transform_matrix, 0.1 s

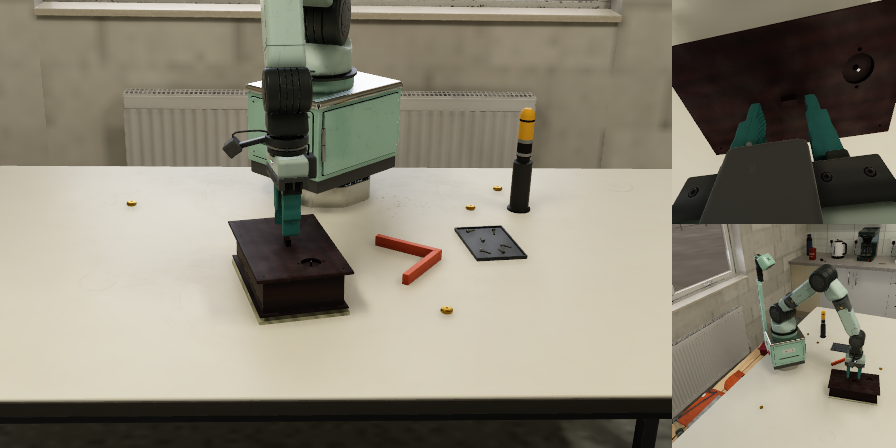R 270 -382 116, 0 0 -100, 85 -52 0, 44. Camera 1315 -1418 710, -62 69 -38, 74 68 2
matrix: 0.524 0.852 0.002 0.270 0.851 -0.524 0.002 -0.382 0.003 0.000 -1.000 0.116; gripper: 0.044

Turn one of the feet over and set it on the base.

matrix: 0.524 0.852 0.001 0.267 0.852 -0.524 0.004 -0.380 0.004 -0.001 -1.000 0.126
